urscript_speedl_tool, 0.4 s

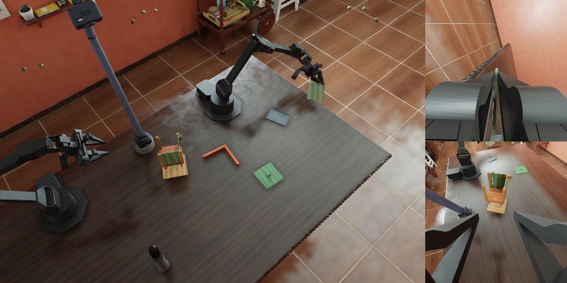R -452 993 671, 71 63 33, 42 -1 -91, 50. L 552 1220 1221, 53 41 -74, -4 -86 -51, 2. Camera 1317, -3 82 57, 100 3 0

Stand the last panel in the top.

speedl(in_tool([0.000, 0.000, 0.000, 0.00, 0.00, 0.00]), a=5) # right
rq_move(60) # right
speedl(in_tool([0.003, 0.004, -0.003, 0.00, 0.00, 0.01]), a=5) # left
rq_move(255) # left
